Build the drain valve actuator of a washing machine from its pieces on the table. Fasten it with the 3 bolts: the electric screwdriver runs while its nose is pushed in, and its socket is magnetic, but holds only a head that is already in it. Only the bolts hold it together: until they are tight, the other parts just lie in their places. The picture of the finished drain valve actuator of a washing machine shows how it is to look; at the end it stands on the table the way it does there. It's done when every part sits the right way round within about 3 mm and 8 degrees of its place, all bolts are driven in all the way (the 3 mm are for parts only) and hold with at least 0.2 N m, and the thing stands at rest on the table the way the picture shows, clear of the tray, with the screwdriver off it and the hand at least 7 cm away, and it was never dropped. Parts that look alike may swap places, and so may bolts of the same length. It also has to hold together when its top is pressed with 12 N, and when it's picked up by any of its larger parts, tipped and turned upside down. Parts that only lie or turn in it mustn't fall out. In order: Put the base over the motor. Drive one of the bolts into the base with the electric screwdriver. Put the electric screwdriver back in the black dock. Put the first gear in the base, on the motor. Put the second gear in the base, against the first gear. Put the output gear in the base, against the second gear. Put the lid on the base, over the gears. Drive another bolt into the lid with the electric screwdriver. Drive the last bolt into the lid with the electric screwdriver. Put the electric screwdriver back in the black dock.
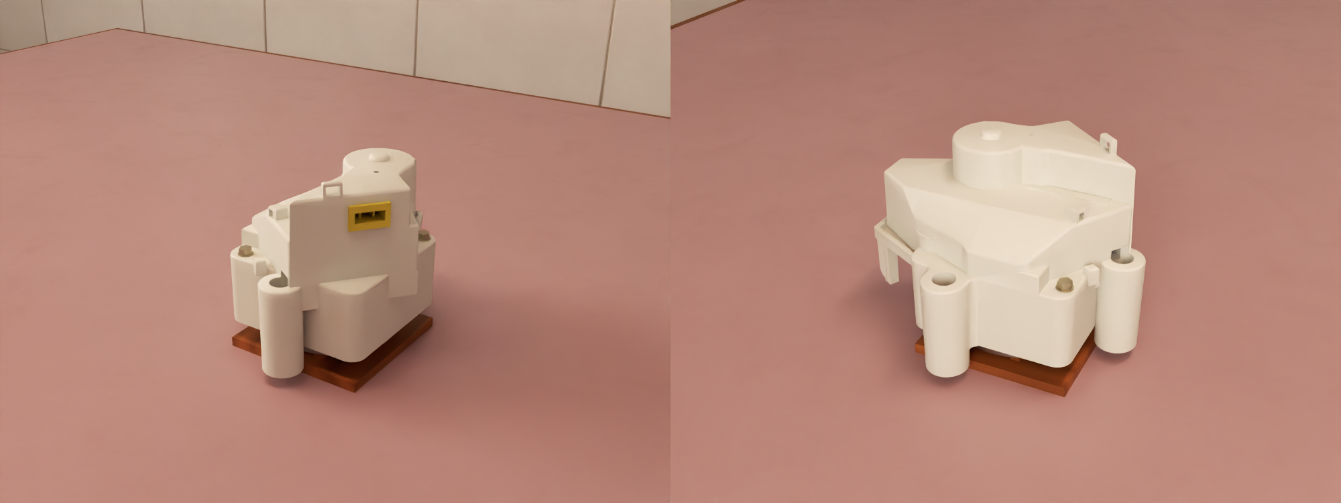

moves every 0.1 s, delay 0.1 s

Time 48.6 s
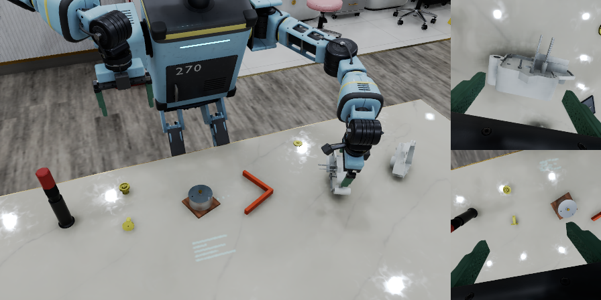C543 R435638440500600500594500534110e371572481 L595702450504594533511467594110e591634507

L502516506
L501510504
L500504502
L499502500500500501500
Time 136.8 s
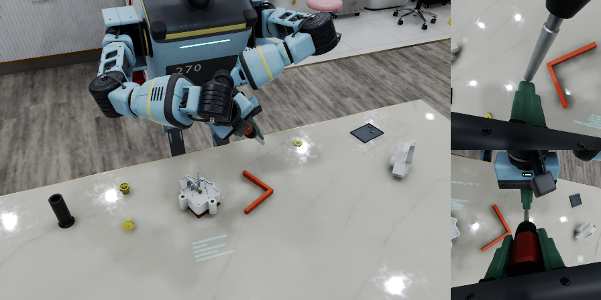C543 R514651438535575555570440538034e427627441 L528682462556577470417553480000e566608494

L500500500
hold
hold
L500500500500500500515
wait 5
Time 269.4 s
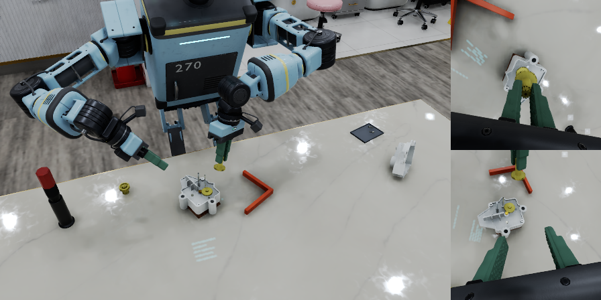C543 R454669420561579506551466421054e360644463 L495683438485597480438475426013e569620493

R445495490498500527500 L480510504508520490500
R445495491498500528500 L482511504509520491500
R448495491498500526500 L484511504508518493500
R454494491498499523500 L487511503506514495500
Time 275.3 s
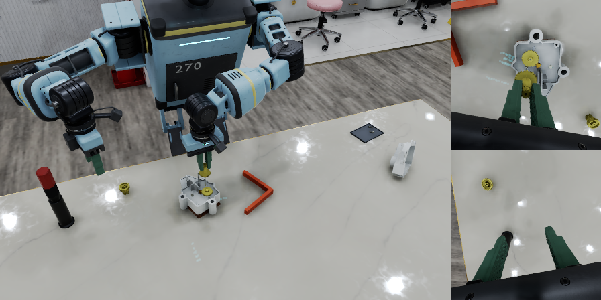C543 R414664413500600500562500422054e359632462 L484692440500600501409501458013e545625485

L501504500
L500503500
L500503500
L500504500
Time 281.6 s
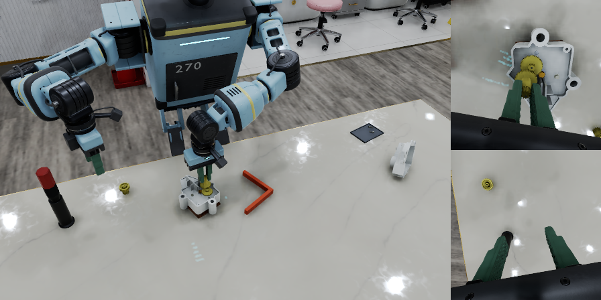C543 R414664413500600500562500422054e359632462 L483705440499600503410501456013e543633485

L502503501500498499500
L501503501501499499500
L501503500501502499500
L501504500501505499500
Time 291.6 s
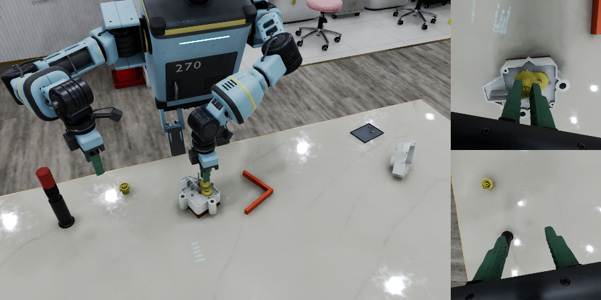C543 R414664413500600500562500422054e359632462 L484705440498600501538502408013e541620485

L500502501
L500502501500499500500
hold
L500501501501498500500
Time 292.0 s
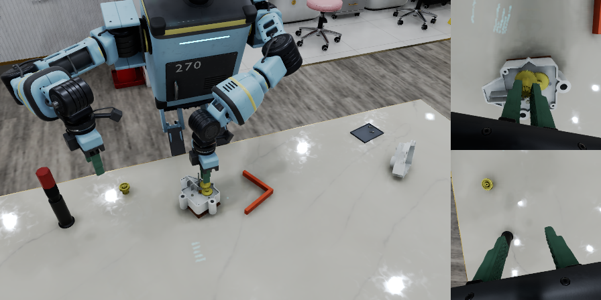C543 R414664413500600500562500422054e359632462 L484706440497600501539502408013e541621485

hold
L499500501500499500500
L500500501500499500500
L500500500501498500500
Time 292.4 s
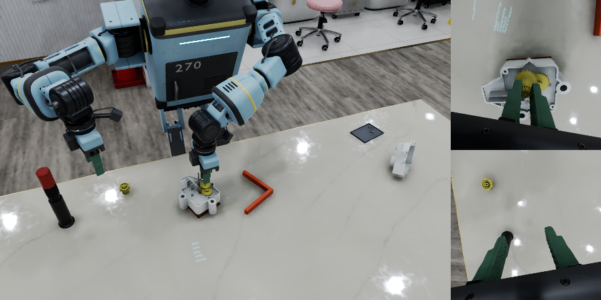C543 R414664413500600500562500422054e359632462 L484706440497600501541502409013e541621485

L500501500501498500500
hold
L500501501500499500500
L500500501500498500500
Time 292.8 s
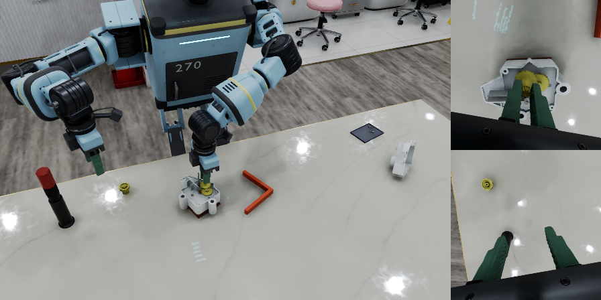C543 R414664413500600500562500422054e359632462 L484706440497600501543502410013e540621485

Le497495500
L500500500500499500500
L500500500500498500500e495492500
L500500500500500500500
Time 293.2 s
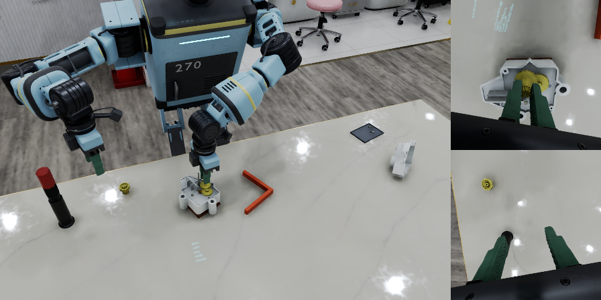C543 R414664413500600500562500422054e359631462 L484706440497600501545502411013e540620485

L500500500500503500500
L500501500501504500500
L500501500501503500500
hold
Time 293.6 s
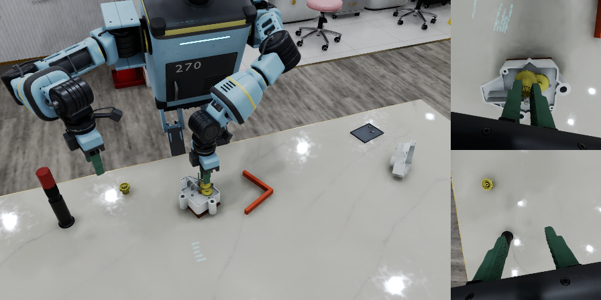C543 R414664413500600500562500422054e359632462 L484706440497600501542502409013e539618485

hold
hold
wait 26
L501501499
hold
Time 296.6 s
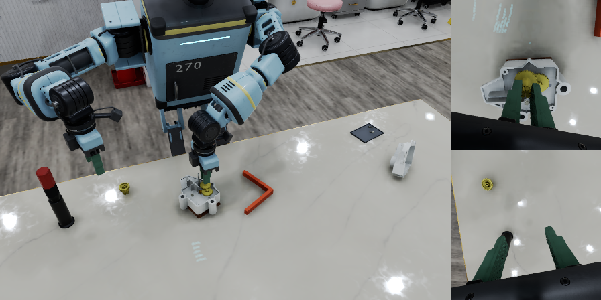C543 R414664413500600500562500422054e359632462 L484706440498600501541502409013e539619485

L501501499500500500514
L501501499500500500512
hold
L500500500
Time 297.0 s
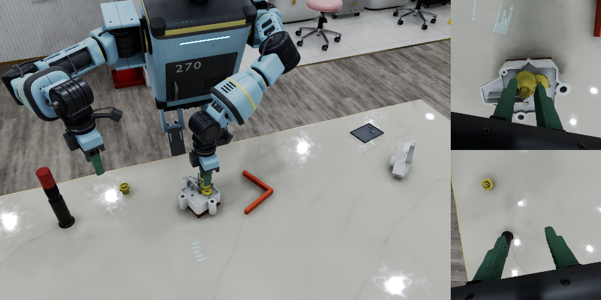C543 R414664413500600500562500422054e359632462 L484707440498600501541502409025e539619485

L500499500
L500496500
L500490500
L500482500
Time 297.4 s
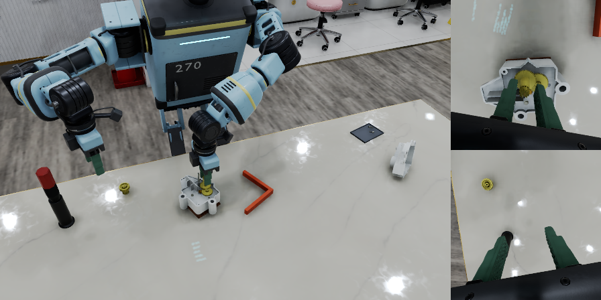C543 R414664413500600500562500422054e359632462 L484705440498600501541502409025e539618485

L501477500
L500479500
L500484500
hold
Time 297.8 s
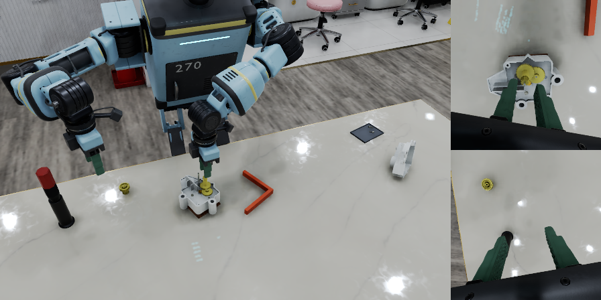C543 R414664413500600500562500422054e359632462 L484697440498600501541502409025e540613486

L500498500
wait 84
R500501501 L501500500
R500505504500497500500 L506498502
R500511508500494500500 L512496505
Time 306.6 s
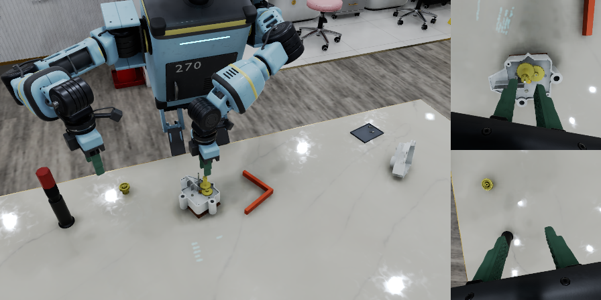C543 R414665413500600500562500422054e359632462 L484695440497600501541502409025e541612486

R501519514500490500500 L522495508
R501527520500486500500 L530493511
R502534526500482500500 L539491513
R502538529500480500500 L544489515
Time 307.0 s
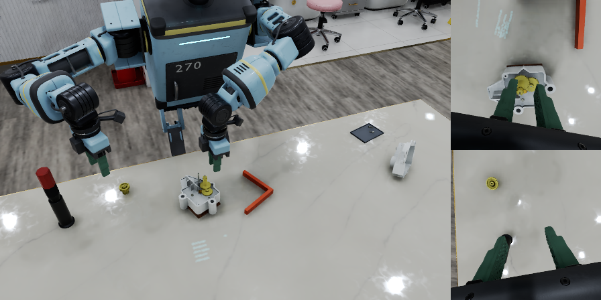C543 R415673419500600500573500432054e355634466 L493693444497600501541502409025e550608488

R501541532500478500500 L545488517500500500500e539480519
R501541532500478500500 L544488517
R500541532500479499500 L545488516500500499500
R500539531501480499500 L547489516
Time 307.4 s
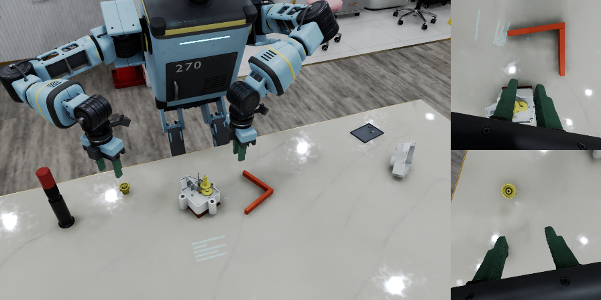C543 R415690432499600499591500459054e350636473 L513688451497600500541502409025e567600496

R501535526501481500500 L548488516
R502529520500484500500 L548489516
R501520515500489500500 L547489515
R500512511500494500500 L546487515
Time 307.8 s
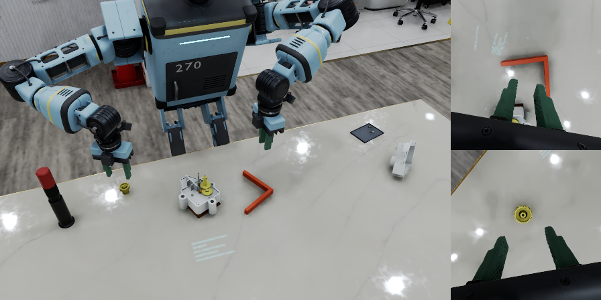C543 R415706444500600500599500486054e347638477 L533683458498600500541501409025e583596509

R501506505500497500500 L545486514
R500502501 L546487515500500499500
R500500500 L547488515
L547488515e526509537
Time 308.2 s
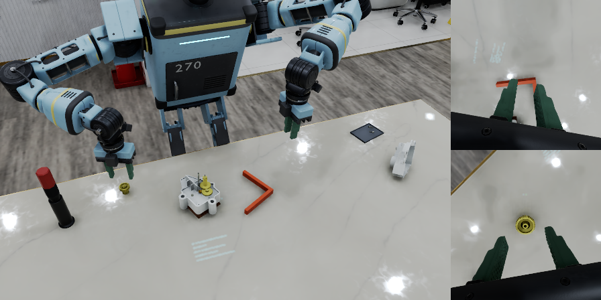C543 R415709447500600500600500492054e346639478 L554677465498600500541501409025e597595524

L547488516
L547488516e523518537
L546487515
L547490515500500499500
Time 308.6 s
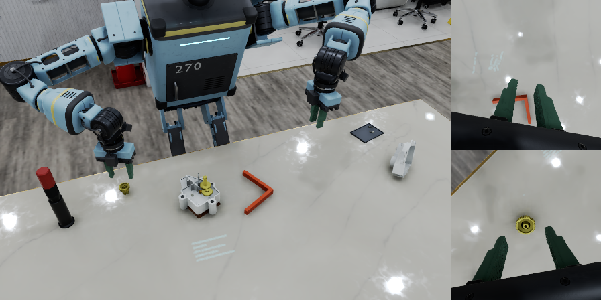C543 R415709447500600500600500492054e346639478 L574671472498600500541500409025e607600541

L547488514e512513530
L544490514
L539492512
L533494510
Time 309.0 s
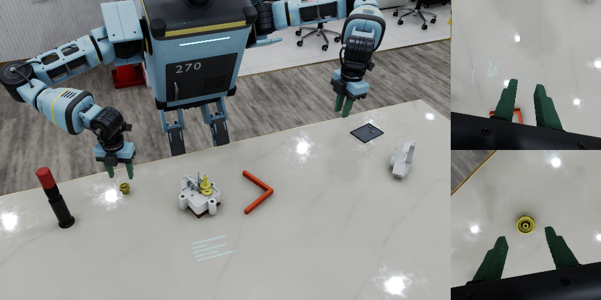C543 R415709447500600500600500492054e346639478 L594667479499600499541500409025e613606554

L523495507
L514496505
hold
hold
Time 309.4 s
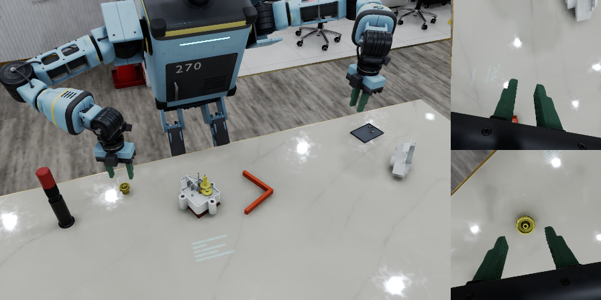C543 R415709447500600500600500492054e346639478 L605665482499600499541500409025e614608560

L500500500
L500500500
hold
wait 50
R500504500500501500500
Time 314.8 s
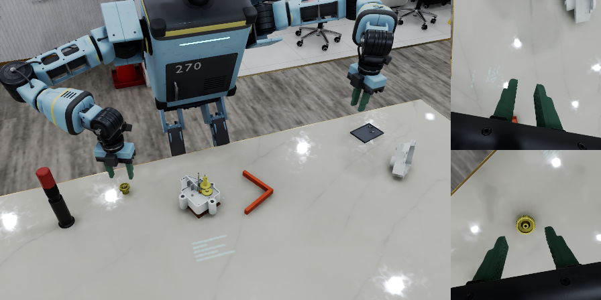C543 R415709447500600500600500492054e346639478 L606664482499600500541500409025e614608560

R499510499500502500500
R499518499500502500500
R500524500500502500500
R501524500e504505497
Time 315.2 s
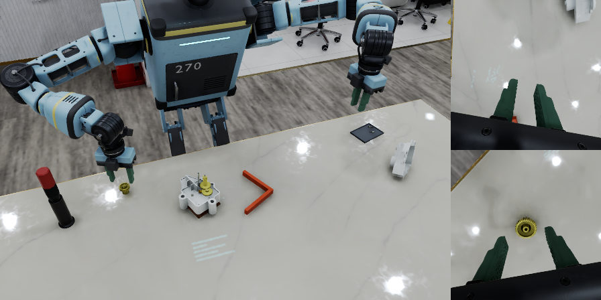C543 R415715446500600500599500490054e347641478 L606664482499600500541500409025e614608560

R500521500500501500500
R500514500
R500508501
hold
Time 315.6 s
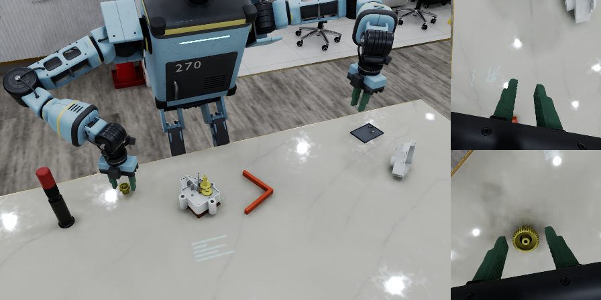C543 R415723447500600500599500488054e349643476 L606665482499600500541500409025e614608560

R500500500
hold
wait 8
R500500500500500500470
hold
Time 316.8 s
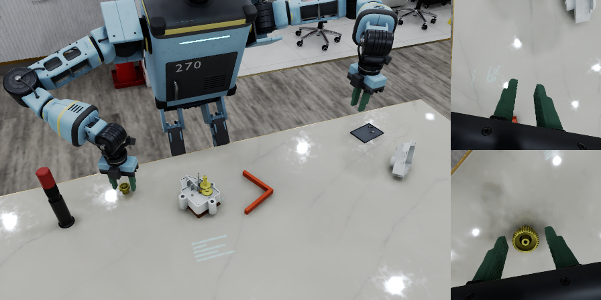C543 R415723447500600500599500488053e349644476 L606664482499600500541500409025e614608560

hold
hold
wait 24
R500499500
R500495500
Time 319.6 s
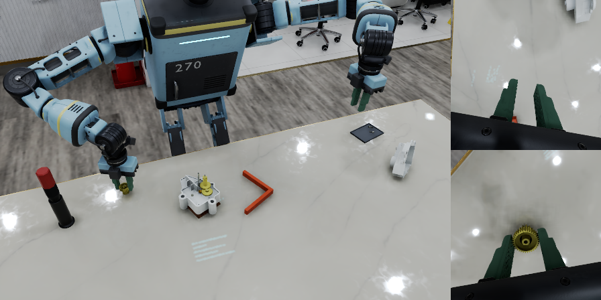C543 R415723447500600500599500488035e349644476 L606664482499600500541500409025e614608560

R501489499
R502482500
R507476500500498500500
R515470499500496500500
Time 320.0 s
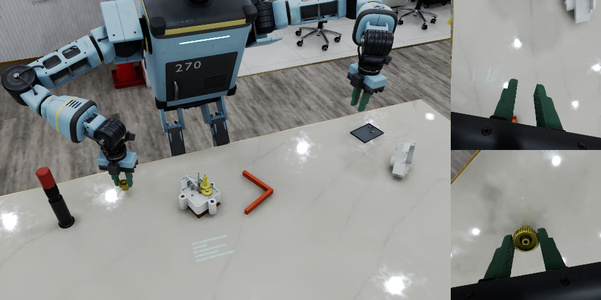C543 R416717446500600500599500489035e348642477 L605664482499600500541500409025e614608560

R524469499500493500500
R533470497500491500500
R539471497500490500500
R543472496500488500500e533507467
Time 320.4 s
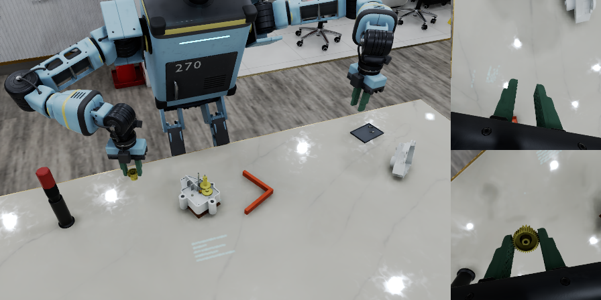C543 R428703446500600499600500500035e353643471 L605664482499600500541500409025e614608560

R545475497501487500500
R547478498501487500500
R549481498500487500500
R550486498500487500500
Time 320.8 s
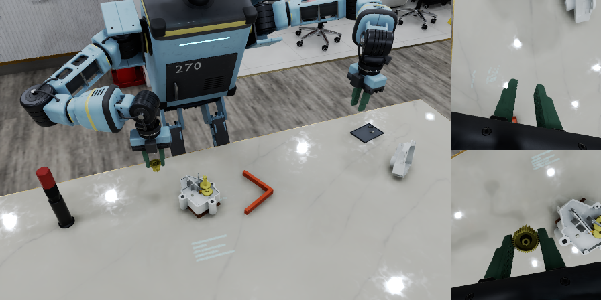C543 R448693445500600500598500519035e369646457 L605664482499600499541500409025e614608560

R551490497500486500500e550500477
R548496497500486500500
R543500497500488499500
R534505498500491499500
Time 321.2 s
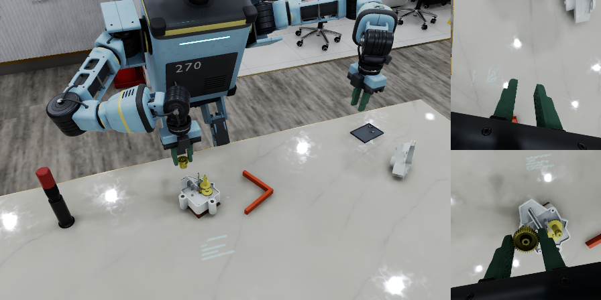C543 R469689444499600501592500539035e391647447 L606664482499600500541500409025e614608560

R524506498500493499500
R513507499500496500500
R506506500
hold
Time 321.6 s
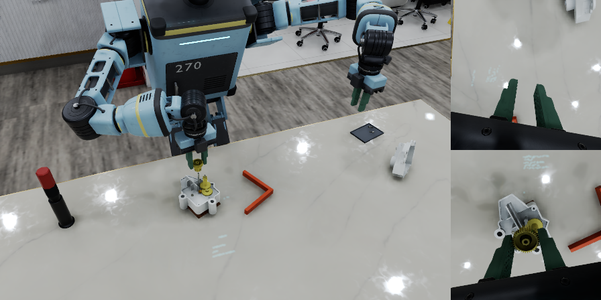C543 R478692443500600501588500547035e402649445 L606664482499600500541500409025e614608560

hold
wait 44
R499501499499499500500
R499501498498499500500
R499503498498499500500
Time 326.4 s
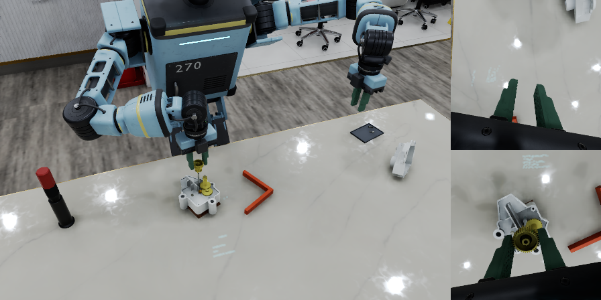C543 R479692443500600500588500547035e402649445 L606664482499600500541500409025e614608560

R499504499
R500505500
R501504500
R500504500
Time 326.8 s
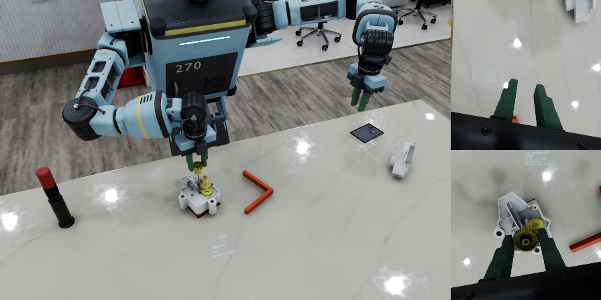C543 R478694443500600498588501548035e402649445 L605664482499600500541500409025e614608560

R500504500
R500504500
R500503500
R500502500
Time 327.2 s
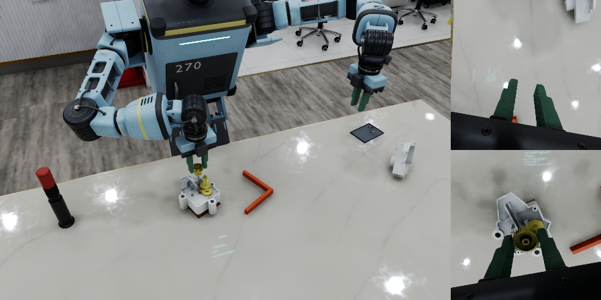C543 R478696443500600499588501548035e402650445 L605664482499600500541500409025e614608560

hold
hold
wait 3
R500503500
R500506500500500499500
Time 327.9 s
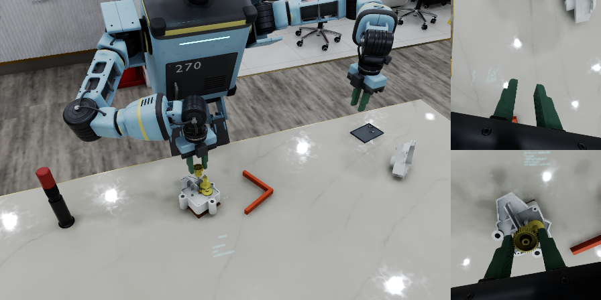C543 R478696443500600499588501548035e402651446 L606664482499600500541500409025e614608560

R500508500
R500508500
R500508500
R499508500
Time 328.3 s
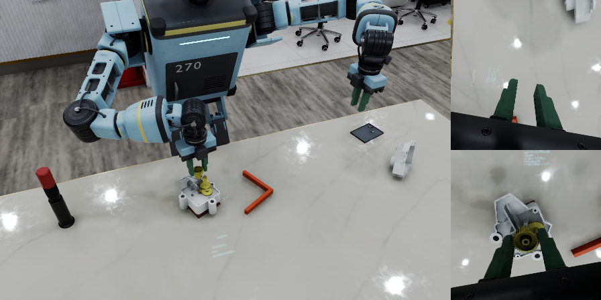C543 R478699443501600499588500548035e401652446 L605664482499600500541500409025e614608560

R499507500500500499500
R500504500
R500503500
R500503501
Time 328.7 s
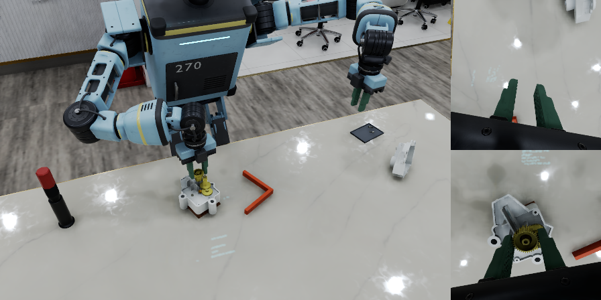C543 R478702443502600499588499548035e401654447 L606664482499600500541500409025e614608560

R500503501
hold
R499502501
hold
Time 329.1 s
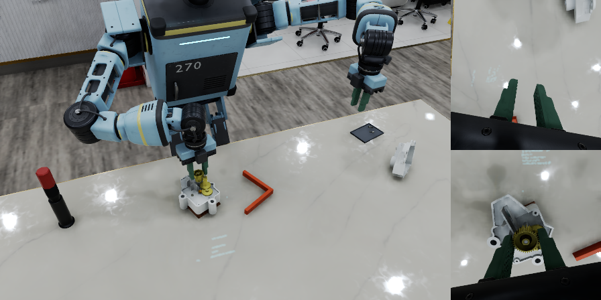C543 R478703443502600498588500548035e401654447 L606664482499600500541500409025e614608560

hold
hold
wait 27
R500502500
R501501500500500501500
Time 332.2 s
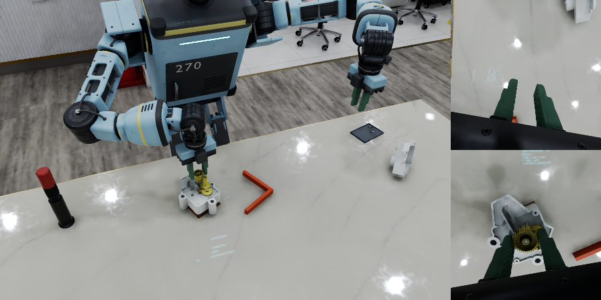C543 R478703443502600498588499548035e400654447 L606664482499600500541500409025e614608560

hold
R502500499
hold
hold
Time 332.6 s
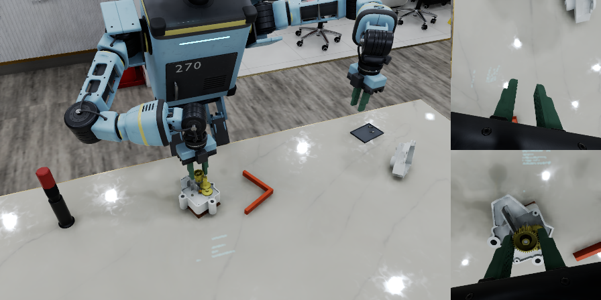C543 R478703443501600498588500548035e401654447 L605664482499600500541500409025e614608560

R502499499
R502497499
R501496500499503499500
R500497500499506499500e497497499
R500500500500505499500
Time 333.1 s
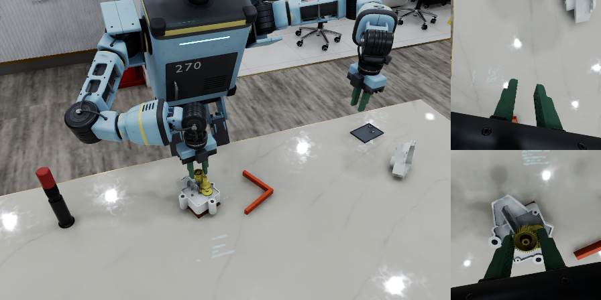C543 R478702443500600498589501545035e401654447 L605664482499600500541500409025e614608560

R500501501
R500502501500500500500
R500502501500498500500
hold
